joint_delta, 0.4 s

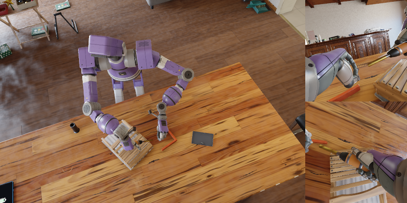R joints 88 6 -57 66 53 -96 47, 535 34 870, -56 8 -83, 83 8 -55, 0, tips 66 96 78, 21 32 75, 5 28 62, -11 27 53. L joints 47 61 -53 117 -27 -43 115, 540 218 863, 59 -30 -75, -81 -28 -52, 0, tips 18 -41 106, 19 -53 107, 7 -45 63, -10 -43 55. Torso joints 420. Base. Camera 1203 229 2397, -54 -2 -84, 8 99 -7

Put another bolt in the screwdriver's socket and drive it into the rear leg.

R500501500503500500501500t498500502i500500494m501502497r500502497 L504489498504502492488500t501497499i501504498m500500500r500500500
